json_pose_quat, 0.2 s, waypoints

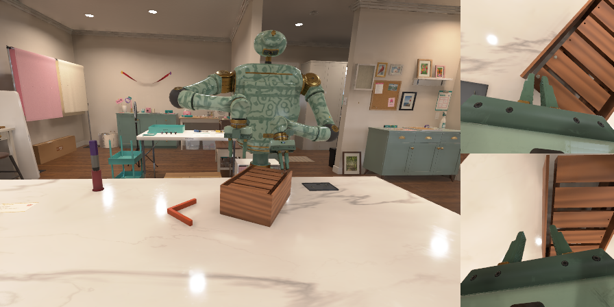R 399 -201 187, 0 0 -100, 34 94 0, 48. L 395 13 131, 52 2 -85, -4 -100 -4, 13. Base. Camera 1358 -336 417, -97 11 -23, 10 99 2
{"right": {"position": [0.399, -0.201, 0.187], "rotation": [0.000, 0.173, 0.985, 0.000], "gripper": 0.048}, "left": {"position": [0.395, 0.013, 0.131], "rotation": [0.016, -0.963, 0.023, -0.269], "gripper": 0.013}, "base": [0.000, 0.000, 0.000]}

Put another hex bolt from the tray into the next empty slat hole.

{"left": {"position": [0.394, 0.013, 0.141], "rotation": [0.016, -0.963, 0.023, -0.270]}, "base": [0.000, 0.000, 0.001]}
